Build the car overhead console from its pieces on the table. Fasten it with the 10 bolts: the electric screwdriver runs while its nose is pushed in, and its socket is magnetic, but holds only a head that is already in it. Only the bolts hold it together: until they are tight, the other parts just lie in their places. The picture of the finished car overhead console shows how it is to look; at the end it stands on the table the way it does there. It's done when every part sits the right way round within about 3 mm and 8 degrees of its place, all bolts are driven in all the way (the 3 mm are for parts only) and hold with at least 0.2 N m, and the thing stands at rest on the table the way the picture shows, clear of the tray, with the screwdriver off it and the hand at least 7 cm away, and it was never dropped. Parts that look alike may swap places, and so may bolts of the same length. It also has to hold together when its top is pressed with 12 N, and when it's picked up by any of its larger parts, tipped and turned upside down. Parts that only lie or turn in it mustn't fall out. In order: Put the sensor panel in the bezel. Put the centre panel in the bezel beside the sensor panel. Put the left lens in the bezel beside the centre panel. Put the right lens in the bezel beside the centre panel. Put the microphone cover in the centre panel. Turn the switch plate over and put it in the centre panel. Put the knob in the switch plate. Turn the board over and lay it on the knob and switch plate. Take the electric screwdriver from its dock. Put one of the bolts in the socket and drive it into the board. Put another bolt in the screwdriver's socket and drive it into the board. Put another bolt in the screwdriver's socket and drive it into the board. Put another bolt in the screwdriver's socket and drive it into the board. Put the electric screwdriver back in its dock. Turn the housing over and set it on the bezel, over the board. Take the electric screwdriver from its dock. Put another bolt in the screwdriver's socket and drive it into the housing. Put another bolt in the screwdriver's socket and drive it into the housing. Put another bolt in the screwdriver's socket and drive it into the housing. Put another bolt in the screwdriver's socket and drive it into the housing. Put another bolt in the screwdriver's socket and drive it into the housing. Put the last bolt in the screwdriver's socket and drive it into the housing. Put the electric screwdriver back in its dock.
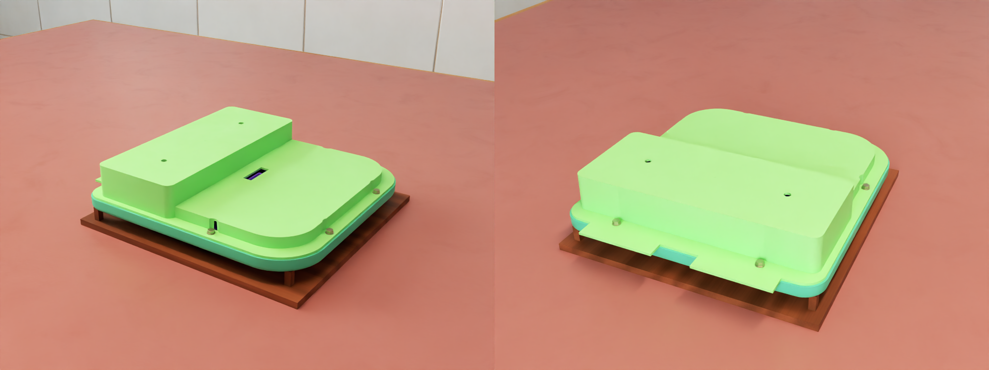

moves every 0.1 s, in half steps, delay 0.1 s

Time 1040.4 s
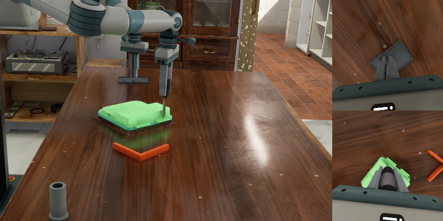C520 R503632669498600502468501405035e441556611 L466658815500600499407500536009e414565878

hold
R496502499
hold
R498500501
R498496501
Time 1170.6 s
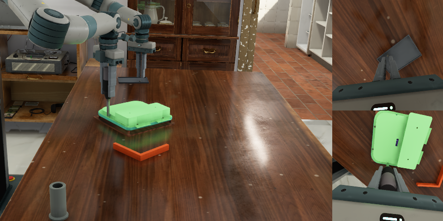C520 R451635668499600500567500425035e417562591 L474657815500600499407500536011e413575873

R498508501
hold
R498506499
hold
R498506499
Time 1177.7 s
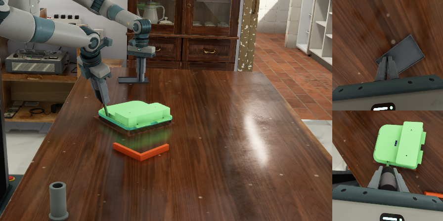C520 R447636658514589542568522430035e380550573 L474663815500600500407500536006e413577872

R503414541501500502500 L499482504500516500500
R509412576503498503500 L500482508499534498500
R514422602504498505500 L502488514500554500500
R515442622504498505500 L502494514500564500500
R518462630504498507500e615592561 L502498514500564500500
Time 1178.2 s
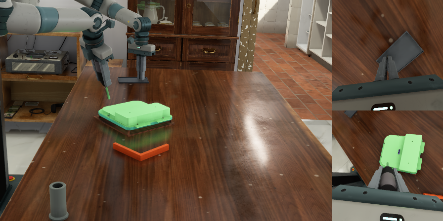C520 R448620667513589543568524431035e385552574 L474660816500600500414500550006e413575873

R519478634504498507500 L501500510500552500500
R519486634504498507500 L500506508500536500500
R519492636504498505500 L497512505500520500500
R522494637505498505500 L496516501500510500504
R522504637505498505500
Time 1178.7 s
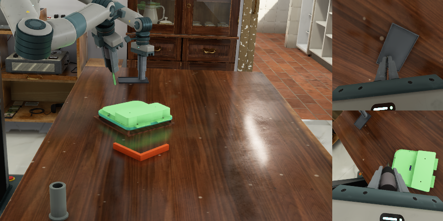C520 R452616694507589546568529432035e409571590 L475661818500600500436500577006e413573874

R519518634505498505500e595562610
R517536626504500505500 L496500501
R513550615504500505500 L496496501500498500500
R511554599 L496486499500494500500
R508554581502500501500 L497476497500484500500
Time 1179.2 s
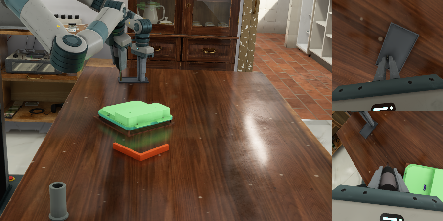C520 R457621722503588548567534434035e428584612 L475663818500600500437500578010e413574874

R505548557 L495476497500462500500
R502542537502500499500 L495484497500440500500
R499528519 L493492496500416500500
R498516509 L492494494500402500500
R497506505 L492494494500394500500
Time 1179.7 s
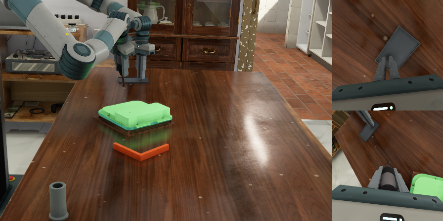C520 R458631734502587549567536435035e430593623 L474660818500600500417500556010e412574874

L493496496500390500500
L491496496500390500500
R500498500 L491496496500388500500
L490496494500388500500
L492496494500388500500
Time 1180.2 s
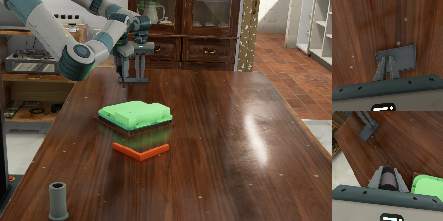C520 R458632735502587549567536435035e430593624 L473659817500600499402499482010e410578874

L493496496500390500500
R498496499 L493494496500390500500
L491496496500390500500
L491496496500388500500
L491494496500388500500
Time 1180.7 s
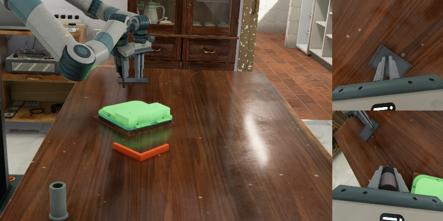C520 R458632735502587549567536435035e430593624 L472658816500600499445499417010e407583873

L493492496500390500500
L492494494500398500500
L492496494501408502500
L495496495500426500500
L496496499502444499500
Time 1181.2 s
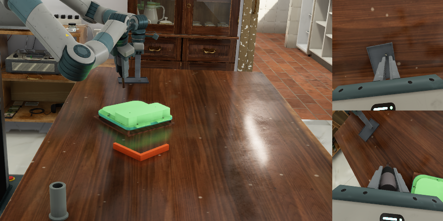C520 R458632735502587549567536435035e430593624 L470658815500600498518498402010e404588871

L496498499502468499500
L498498499
L498498499500496500500
hold
hold
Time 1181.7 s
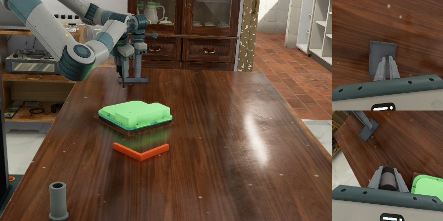C520 R458632735502587549567536435035e430593624 L470658815500600499542499409010e404590870

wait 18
L500502500500500500503
L500512500
L502520499500500500497
L502522499
L502520499
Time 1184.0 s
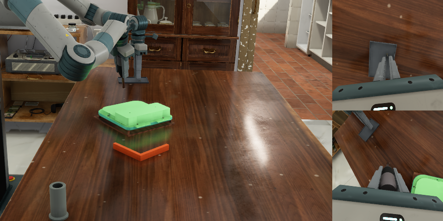C520 R458632735502587549567536435035e430593624 L470659815500600499541499409010e404591870

L500514500
L498510501
L498506501
L498504501
hold
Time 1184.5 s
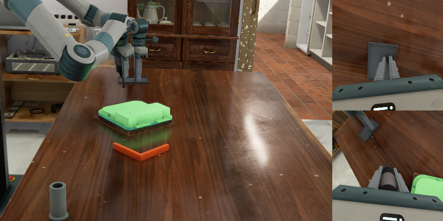C520 R458632735502587549567536435035e430593624 L470663816500600499541499409010e403592869

L500500500500500500497
hold
L499500498
hold
L498500499500500500497
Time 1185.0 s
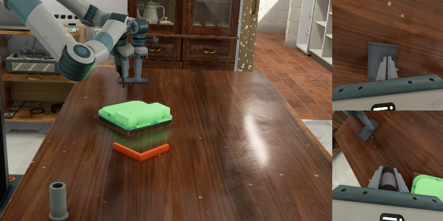C520 R458632735502587549567536435035e430593624 L470663816500600499541499409003e403592869

hold
hold
hold
L498494499
L495476497
L494462485495510497500
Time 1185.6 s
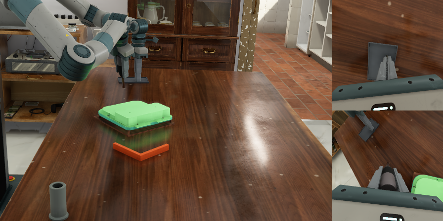C520 R458632735502587549567536435035e430593624 L470663816500600499541499409002e403592869

L493458458485536492500
L490468428476562488500
L485476402467584484500
L484484390464596481500
L481488387461602480500
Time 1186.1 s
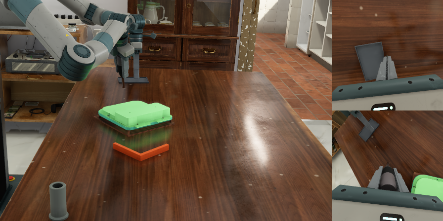C520 R458632735502587549567536435035e430593624 L469656804504599485507484401002e403590871

L483492386460604476500
L483490386460604470500
L482490385458600462500
L478490386458596454500
L478490386458592447500
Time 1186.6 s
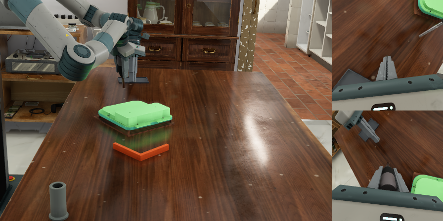C520 R458632735502587549567536435035e430593624 L466655780502590456436467431002e403592869

L479490388457590443500
L482490391459586443500
L483490403460578447500
L483496417467564455500
L487504437477542469500
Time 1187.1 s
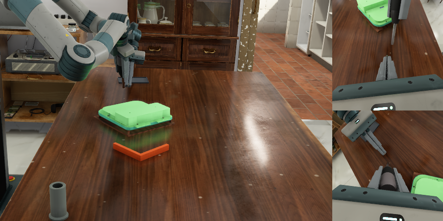C520 R458632735502587549567536435035e430593624 L462653758498573432401489490002e402599864

L491512453489524482500
L494512471
L496510485499504496500
L498504494
L497502497
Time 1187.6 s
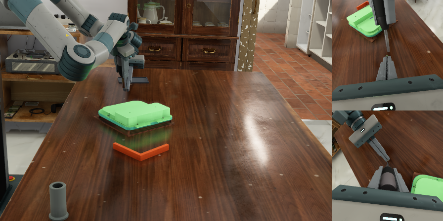C520 R458632735502587549567536435035e430593624 L461655750495568427400500506002e403603859

L499500496
hold
L499500498
hold
hold
hold
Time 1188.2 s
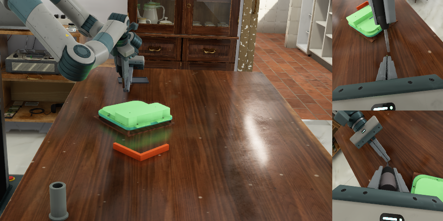C520 R458632735502587549567536435035e430593624 L461656750496568427400500506002e403604858

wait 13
L495496497
L492494494
L487492489
L486492487
L489490489
L492490492
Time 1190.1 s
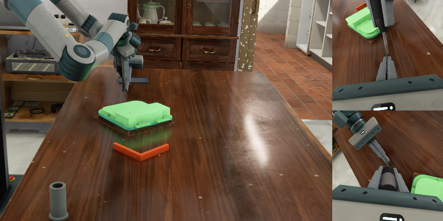C520 R458632735502587549567536435035e430593624 L460655748496568427400500506002e403604858

L495490495
L495492495
L497494497
L501494498
L502494499
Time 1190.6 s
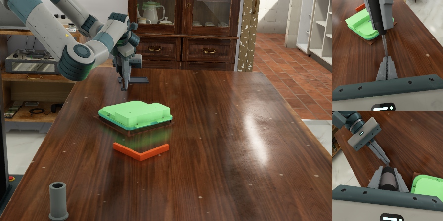C520 R458632735501587549567536435035e430593624 L459654748496568427400500506002e403604858

L499492502
L494494502
L494496500
L497498497
L501498498
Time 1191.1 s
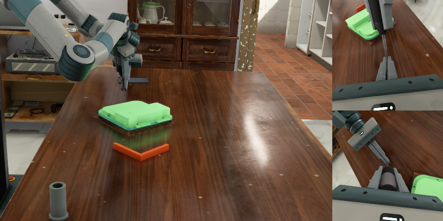C520 R458632735501587550567536435035e430593623 L459654748496568427400500506002e403603859

hold
L499496502
R496500501500512506500
R496500501501528518500 L496496501
R496500501501546527500
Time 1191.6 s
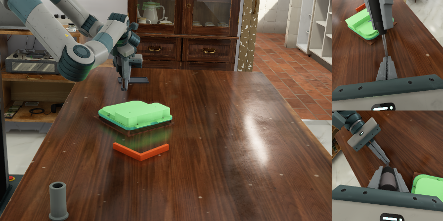C520 R458632735502587550564537433035e430594624 L459654748496568427400500506002e403603858

R498500499500554531500 L499496498
R498498499501556533500
R498498499501556533500
R498498501501558533500
R498498501501558533500
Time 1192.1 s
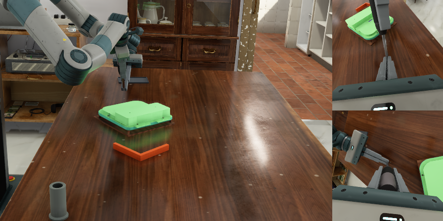C520 R458632735501586550525549416035e427597625 L459653747495568427400500506002e403604858

R498498501501558533500
R498498501501556535500
R498496501501556533500
R498496501501556533500
R498496499500540523500
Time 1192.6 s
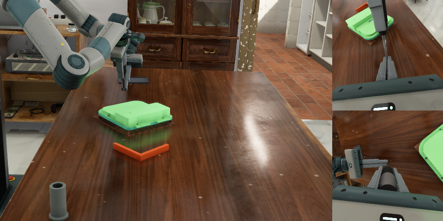C520 R458632735502586551477550416035e425602628 L459653748496568427400500506002e403604858

R498496499500512508500
R498498499499494496500 L498496499
R498498499500490494500
R498496499499494496500
hold
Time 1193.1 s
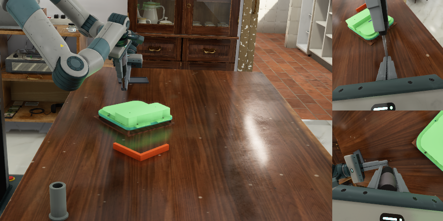C520 R458632735502586551468549419035e424603629 L459653748496568427400500506001e403604858

hold
hold
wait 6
L498500501500500500515
R498498499 L498500501500500500507
hold
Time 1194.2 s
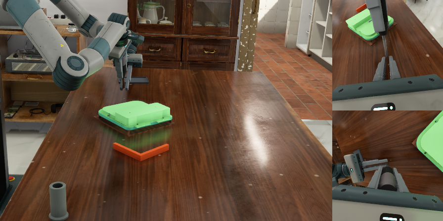C520 R458632735502586550469548418035e424603629 L459653747496568427400500506015e403604858

hold
L498500501
L498502501
L499506502
L499508504
L498510507
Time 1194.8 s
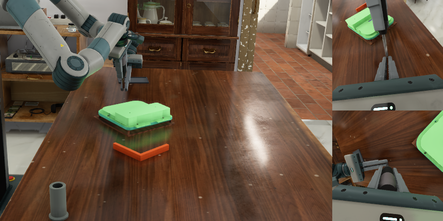C520 R458632735502586550469548418035e424603629 L459654748496568427400500506007e403604858

L498510507
L498510507
hold
hold
hold
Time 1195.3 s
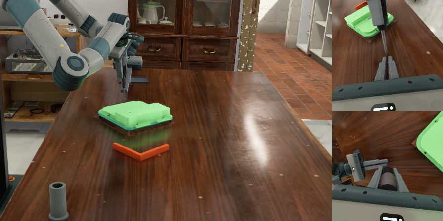C520 R458632735502586550469548418035e424603629 L459656749496568427400500506007e402604859

hold
hold
hold
hold
hold
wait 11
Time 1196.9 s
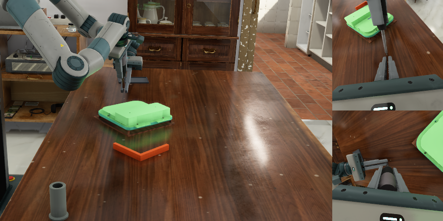C520 R458632735502586550469548418035e424603629 L459656749496568427400500506007e402604859

hold
R498484494 L499492511
R498470486 L499482527502498499522
R508448471496500499500e525462485 L496464553511494503500
R522432459488500501500 L490446575521486507540
R541420445480500502500 L487434593530482510500
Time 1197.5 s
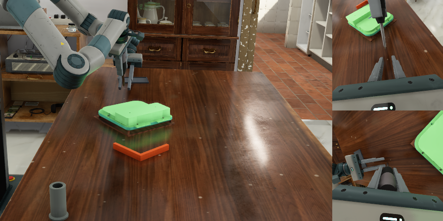C520 R459627733502587550469548418035e425601627 L459653754496570429400499504042e401602861

R556416439474500503500 L485430602537478513509
R568428431468500503500 L486428606539478514500
R576448423461500503500e574398506 L485428608539476514500
R583472417457500502500e569390502 L485426610539476514500
R588488413457500502500e562384497 L486426612539476512500
